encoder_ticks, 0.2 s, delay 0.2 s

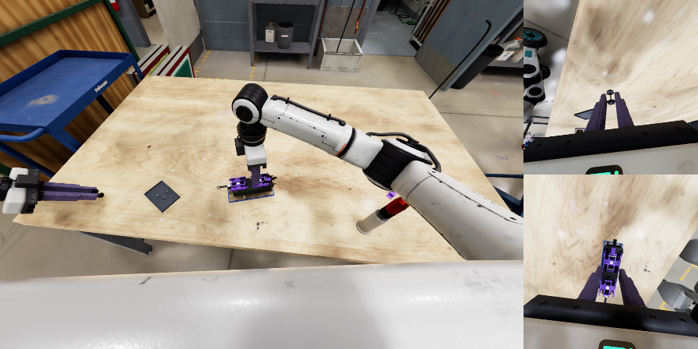R joints 64 7 -70 83 61 -101 -30, 458 8 110, 0 0 -100, -99 -15 0, 39. L joints 53 69 -81 36 144 -74 -111, 442 570 50, 32 -53 -78, 86 51 0, 19. Torso joints 385. Base. Head -2 56. Camera 141 -2 582, 56 -2 -83, -4 -100 0
2773,2127,1251,2989,2746,896,1705,39,2653,2834,1127,2454,3686,1201,784,19,385,0,0,2048,2024,2686

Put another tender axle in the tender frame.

2776,2186,1264,3125,2732,916,1676,49,2659,2875,1157,2631,3671,1187,836,16,386,0,0,2048,2024,2686
